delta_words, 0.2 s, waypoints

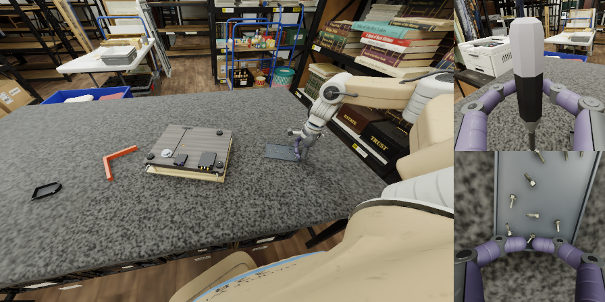R 310 496 457, -7 100 2, 11 -1 99, 6, tips 0 -11 130, 0 11 130. L -709 210 114, -66 11 75, 75 0 66, 25, tips 0 21 145, 0 -21 146. Base. Head -29 46. Camera 1257, 0 72 70, 100 0 0

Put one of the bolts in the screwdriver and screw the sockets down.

R right 0 close 6t500505500i500495500 L up 1 close 15t500471486i500544473
